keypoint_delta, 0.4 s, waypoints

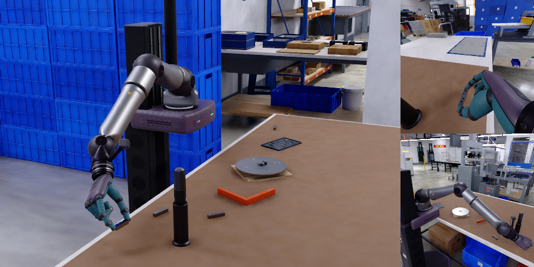R -222 617 1267, 53 78 -34, -48 -5 -88, 30, tips 16 16 124, 15 77 125, 6 45 63, -10 43 56, -22 42 51. Base. Camera 682, 0 29 96, 100 1 0

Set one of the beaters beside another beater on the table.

R564463531455522485497502508t501515498i501487498m500500500r500500500l500500500 B500500500
